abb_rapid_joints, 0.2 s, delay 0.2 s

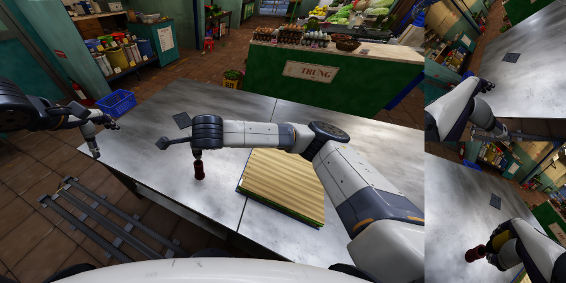R joints 74 16 -78 119 43 -98 79, 450 56 174, 0 2 -100, 97 26 0, 27, tips 15 24 124, 24 67 125, 5 67 125, -10 43 56, -22 42 51. L joints 74 87 -55 134 75 -79 48, 430 330 266, 0 0 -100, -100 0 0, 96, tips 15 12 123, 21 -106 124, 4 -106 125, -13 -107 122, -28 -104 102. Torso joints 640. Base. Head 0 48. Camera 129 0 590, 67 0 -74, 0 -100 0
T_ROB_R: MoveAbsJ [74.5,15.8,-78.0,119.2,42.9,-97.7,79.1], vmax, fine, tool0;
T_ROB_R: g_MoveTo 27.3;
T_ROB_R: Set_thumb [15.2,24.5,124.1];
T_ROB_R: Set_index [24.3,66.6,125.4];
T_ROB_R: Set_middle [5.2,66.9,125.0];
T_ROB_R: Set_ring [-10.1,43.2,55.8];
T_ROB_R: Set_little [-21.6,41.7,51.1];
T_ROB_L: MoveAbsJ [73.9,87.1,-55.4,134.4,75.2,-78.6,48.0], vmax, fine, tool0;
T_ROB_L: g_MoveTo 96.0;
T_ROB_L: Set_thumb [15.1,12.0,123.1];
T_ROB_L: Set_index [21.1,-105.7,124.2];
T_ROB_L: Set_middle [4.0,-106.2,125.3];
T_ROB_L: Set_ring [-12.5,-106.9,121.5];
T_ROB_L: Set_little [-28.1,-104.4,102.2];
Set_torso [639.7];
Set_base [0.0,0.0,0.0];
Set_head [0.0,47.9];

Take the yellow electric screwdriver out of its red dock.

T_ROB_R: MoveAbsJ [80.6,14.2,-72.1,118.6,51.0,-102.2,78.1], vmax, fine, tool0;
T_ROB_R: g_MoveTo 12.3;
T_ROB_R: Set_thumb [17.5,51.3,115.1];
T_ROB_R: Set_index [21.9,51.0,120.5];
T_ROB_R: Set_middle [5.1,53.6,119.4];
T_ROB_R: Set_ring [-10.2,43.6,55.6];
T_ROB_R: Set_little [-20.9,40.8,51.8];
T_ROB_L: MoveAbsJ [74.2,87.1,-55.2,134.4,75.5,-79.0,47.9], vmax, fine, tool0;
T_ROB_L: Set_index [21.1,-105.6,124.2];
Set_torso [637.6];
Set_base [-0.1,-0.1,0.0];
